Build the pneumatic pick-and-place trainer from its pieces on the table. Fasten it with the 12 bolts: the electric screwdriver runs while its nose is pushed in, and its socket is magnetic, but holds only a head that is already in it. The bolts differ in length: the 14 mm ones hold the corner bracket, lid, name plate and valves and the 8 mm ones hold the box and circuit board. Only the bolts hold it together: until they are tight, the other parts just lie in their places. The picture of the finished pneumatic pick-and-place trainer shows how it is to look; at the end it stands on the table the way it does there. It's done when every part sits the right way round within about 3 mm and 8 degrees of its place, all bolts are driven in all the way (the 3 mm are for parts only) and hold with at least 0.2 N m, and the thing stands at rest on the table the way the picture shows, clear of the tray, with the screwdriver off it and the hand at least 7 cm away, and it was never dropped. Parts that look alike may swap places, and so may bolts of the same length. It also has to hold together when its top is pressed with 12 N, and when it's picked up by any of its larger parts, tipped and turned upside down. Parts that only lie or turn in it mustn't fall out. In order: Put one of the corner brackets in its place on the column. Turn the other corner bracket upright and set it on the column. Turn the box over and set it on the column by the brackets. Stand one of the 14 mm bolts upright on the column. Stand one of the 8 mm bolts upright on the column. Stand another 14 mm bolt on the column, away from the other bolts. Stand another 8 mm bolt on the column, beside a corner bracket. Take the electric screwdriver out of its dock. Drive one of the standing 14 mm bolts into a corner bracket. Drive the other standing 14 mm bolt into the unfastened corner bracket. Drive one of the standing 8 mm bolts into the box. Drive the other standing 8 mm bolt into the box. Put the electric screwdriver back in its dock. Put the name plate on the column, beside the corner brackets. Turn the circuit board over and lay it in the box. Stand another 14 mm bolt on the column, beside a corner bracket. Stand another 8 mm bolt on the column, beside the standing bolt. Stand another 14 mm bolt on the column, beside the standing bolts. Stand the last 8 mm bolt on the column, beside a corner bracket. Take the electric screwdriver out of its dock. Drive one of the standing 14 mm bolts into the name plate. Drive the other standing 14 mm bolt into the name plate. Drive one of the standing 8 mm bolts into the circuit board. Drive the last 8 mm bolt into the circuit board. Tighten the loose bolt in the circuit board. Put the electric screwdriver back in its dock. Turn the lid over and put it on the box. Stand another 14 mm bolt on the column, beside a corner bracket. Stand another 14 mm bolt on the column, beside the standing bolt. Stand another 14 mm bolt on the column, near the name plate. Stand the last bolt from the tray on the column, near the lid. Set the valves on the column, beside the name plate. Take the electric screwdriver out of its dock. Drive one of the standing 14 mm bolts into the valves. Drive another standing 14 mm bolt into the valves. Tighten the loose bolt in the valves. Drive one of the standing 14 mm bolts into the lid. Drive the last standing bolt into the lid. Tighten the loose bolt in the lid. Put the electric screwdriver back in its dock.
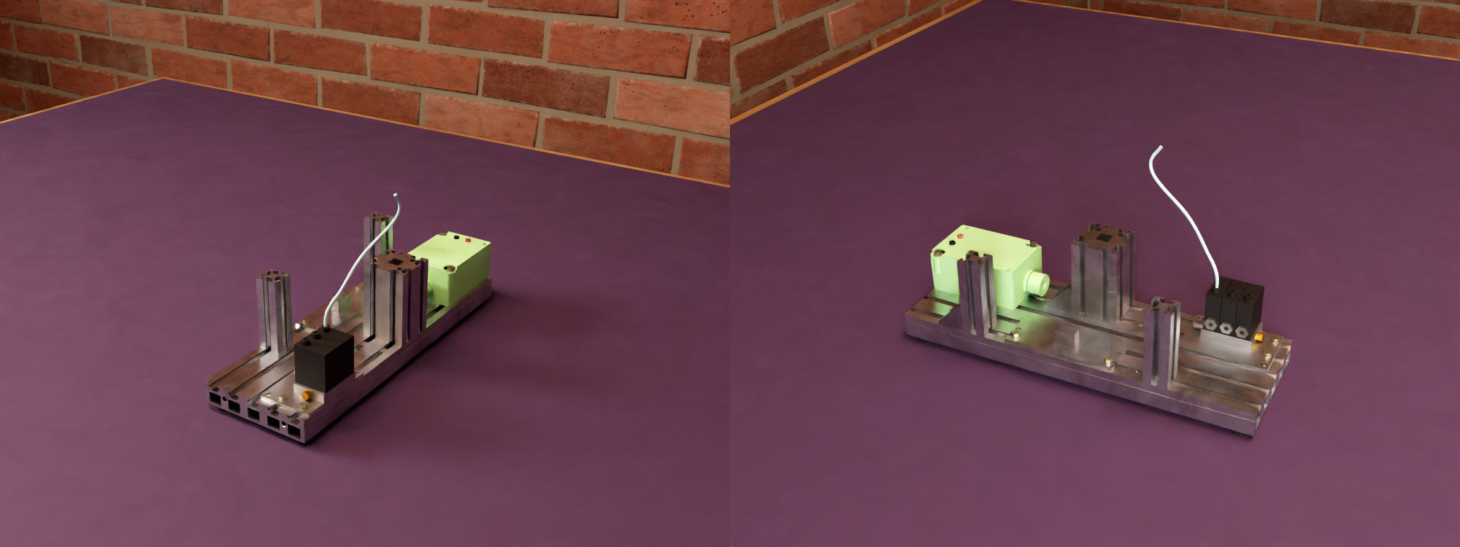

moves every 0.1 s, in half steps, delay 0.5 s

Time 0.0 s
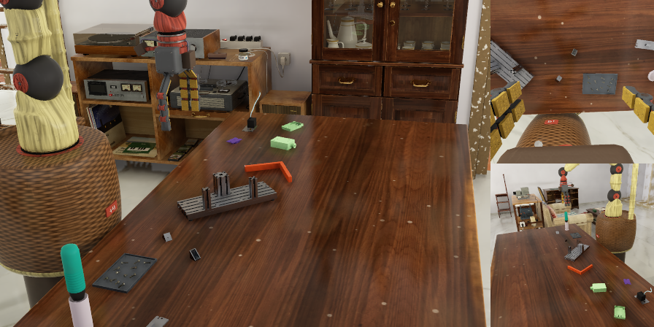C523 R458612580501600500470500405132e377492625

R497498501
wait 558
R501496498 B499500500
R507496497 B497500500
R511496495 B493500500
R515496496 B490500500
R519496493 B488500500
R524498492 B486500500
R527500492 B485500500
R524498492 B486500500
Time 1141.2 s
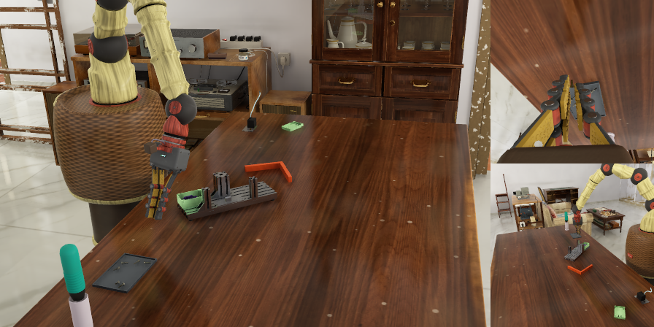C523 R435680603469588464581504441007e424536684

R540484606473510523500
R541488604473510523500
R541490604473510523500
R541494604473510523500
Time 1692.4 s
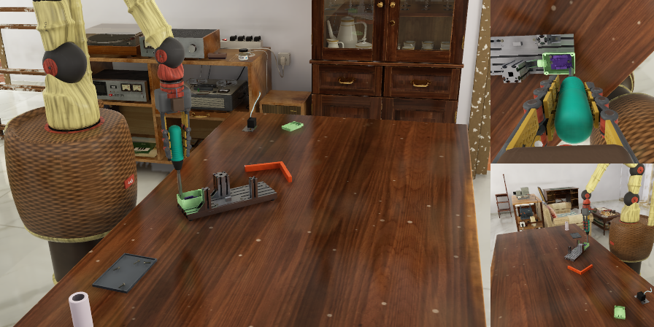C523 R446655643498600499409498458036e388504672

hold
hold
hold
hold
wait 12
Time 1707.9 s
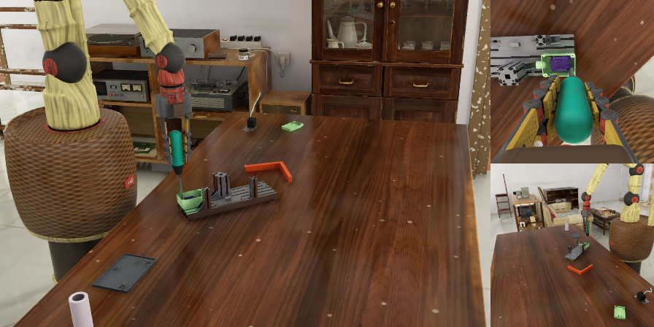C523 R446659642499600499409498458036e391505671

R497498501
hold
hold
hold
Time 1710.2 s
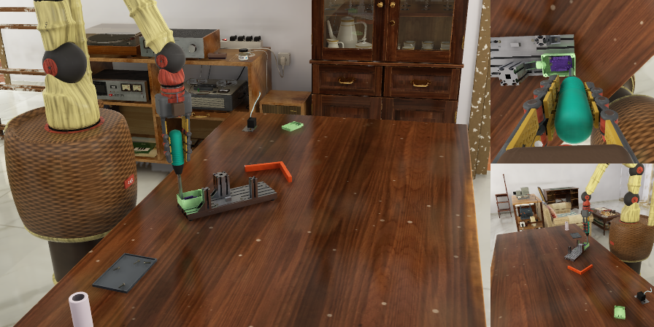C523 R446659642498600499409498458036e391505671

hold
hold
hold
hold
hold
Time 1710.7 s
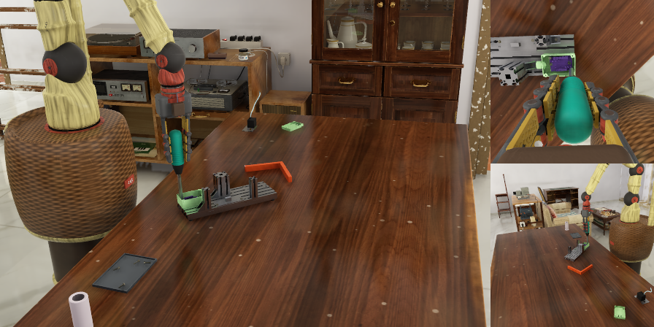C523 R446659642498600499409498458036e391505671

hold
hold
hold
hold
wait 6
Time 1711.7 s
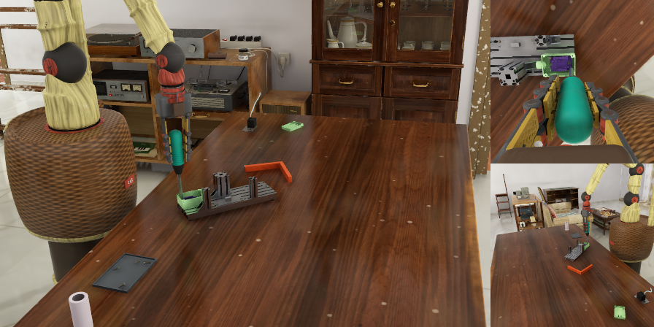C523 R446659642498600499409498458036e391505671

hold
hold
hold
hold
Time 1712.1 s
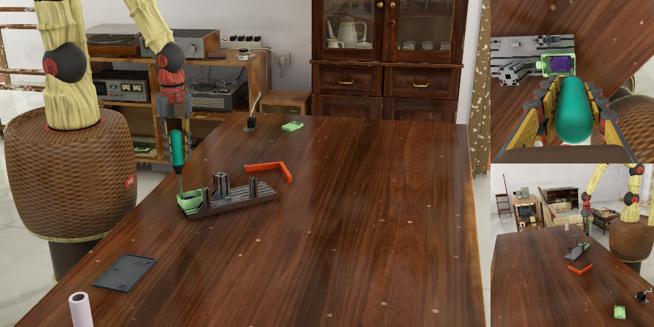C523 R446659642498600499409498458036e391505671

hold
hold
hold
hold
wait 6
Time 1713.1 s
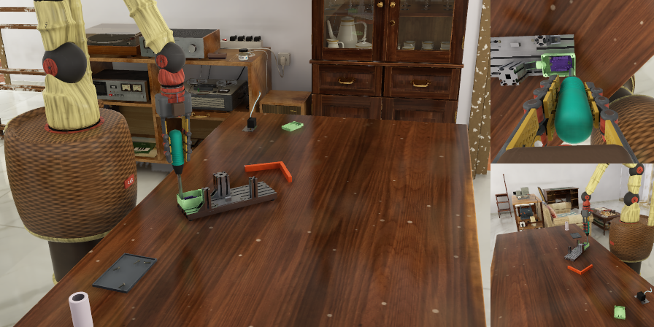C523 R446659642498600499409498458036e391505671

hold
hold
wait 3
R499496502
hold
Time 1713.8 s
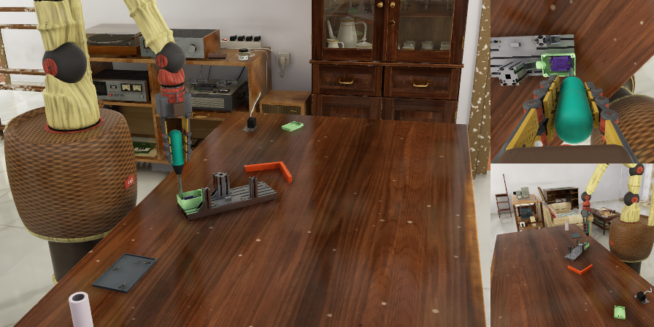C523 R446659642498600499409498458036e391505671

R499496504
hold
R498494503
R499494502
R499496502
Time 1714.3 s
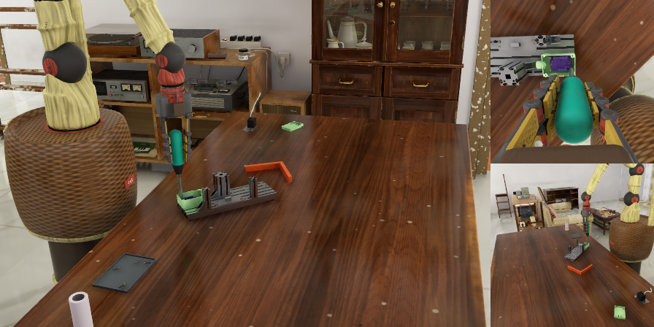C523 R446659643498600499409498458036e391505671

hold
hold
hold
hold
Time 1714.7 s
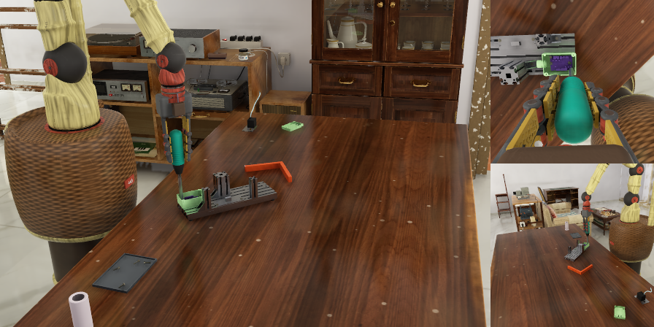C523 R446659643498600499409498458036e391505671

hold
hold
hold
hold
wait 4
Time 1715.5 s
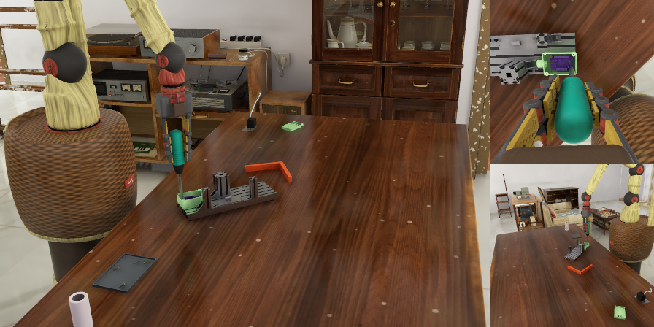C523 R446659643498600499409498458036e391505671

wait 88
R497496501
R497498498
hold
R497498498
R497498501
R499498502
R497496501
hold
R498496499
hold
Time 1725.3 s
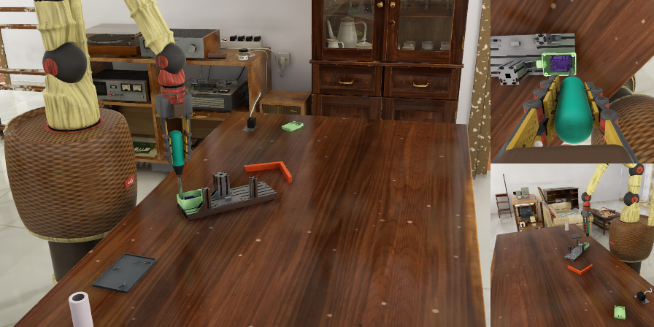C523 R446660643499600499409499458036e391506671

hold
hold
hold
hold
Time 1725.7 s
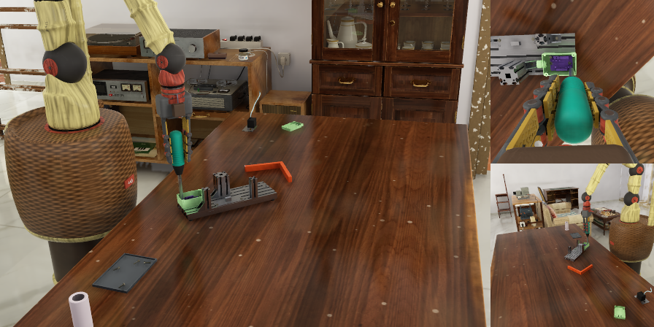C523 R446660643499600499409498458036e391506671

hold
hold
hold
hold
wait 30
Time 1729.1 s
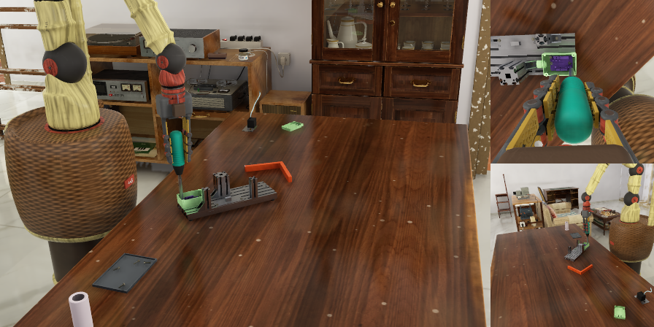C523 R446660643498600499409498458036e391506671

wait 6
R499496502
hold
hold
R497496501
R496496502
R494496501
hold
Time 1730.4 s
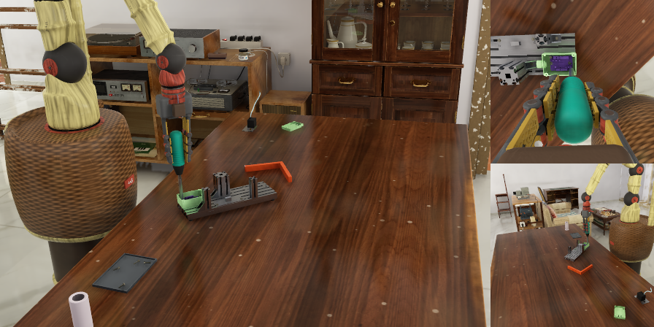C523 R446660643498600499409498458036e391506671

R497496498
hold
hold
R498496499
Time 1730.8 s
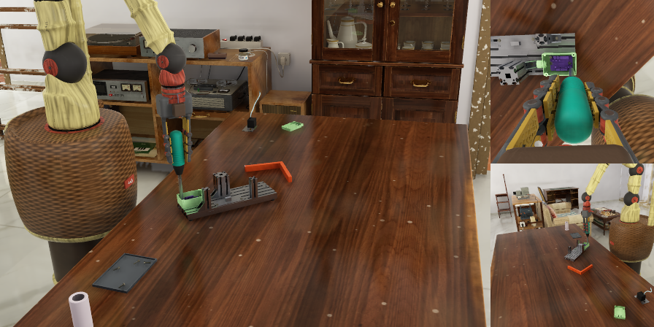C523 R446660643499600498409498458036e391506671

hold
R499496502
hold
hold
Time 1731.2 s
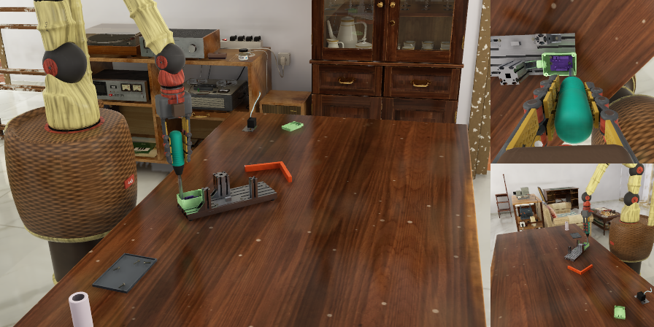C523 R446660643499600499409499458036e391506671

R497496501500500500500
hold
hold
hold
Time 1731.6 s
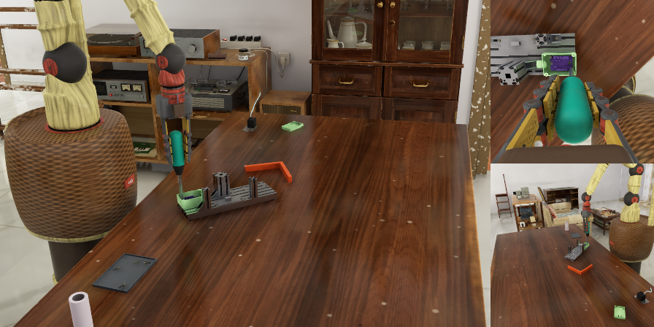C523 R446660643498600499409498458036e391506671

hold
hold
hold
hold
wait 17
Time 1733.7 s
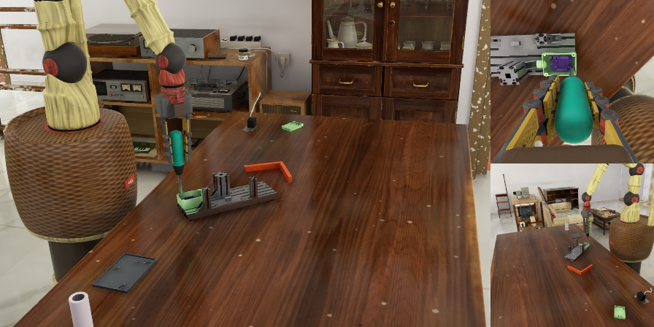C523 R446660643499600499409498458036e391506671

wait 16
R498498499
R498502499
R497504501
R497506501
hold
R497506501
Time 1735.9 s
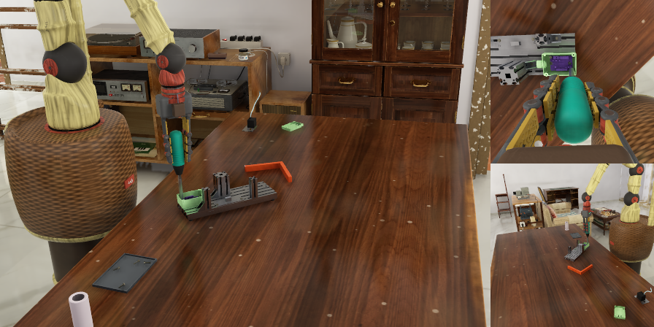C523 R446660643498600499409498458036e391506671

hold
R496506499
hold
R496506499
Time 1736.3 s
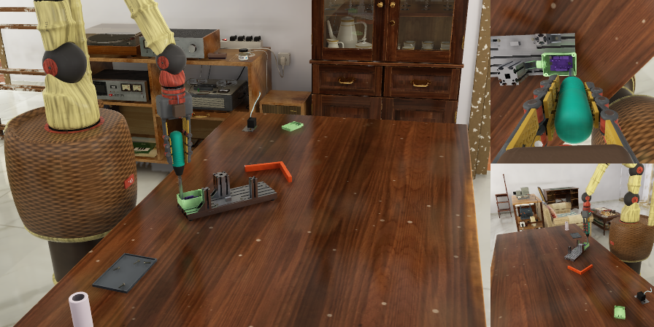C523 R446660643498600499409498458036e392506671

R497506501
R497506501
hold
hold
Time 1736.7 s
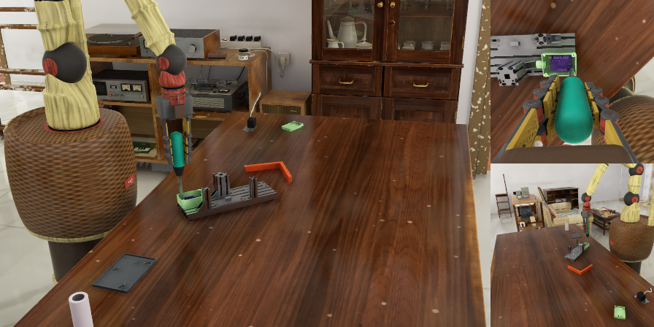C523 R446661643498600499409498458036e392506671

R496506499
hold
hold
hold
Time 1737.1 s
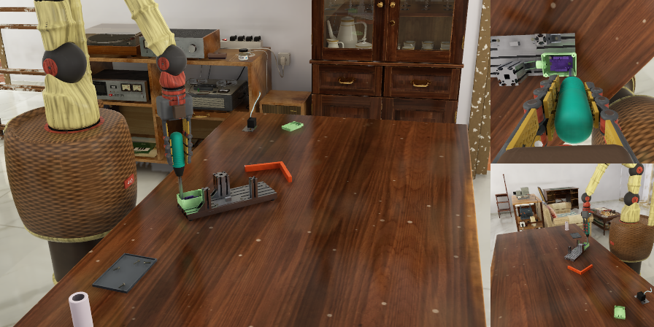C523 R446661643498600499409498458036e393506670

hold
hold
hold
hold
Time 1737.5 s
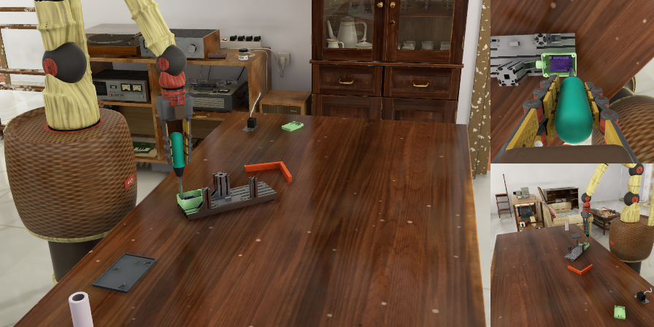C523 R446661643498600499409498458036e393506670

R497506501
hold
R497508501
hold
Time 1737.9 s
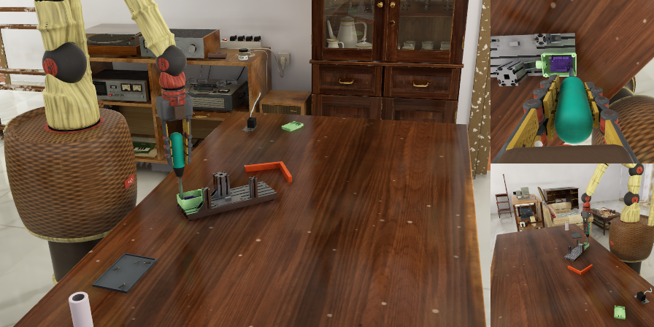C523 R446661643498600499409498458036e393506670

hold
R496506499
hold
hold
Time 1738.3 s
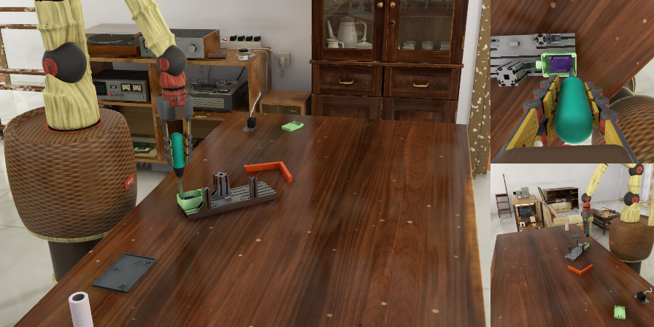C523 R446661643498600499409498458036e393507670

hold
R497508501
hold
hold
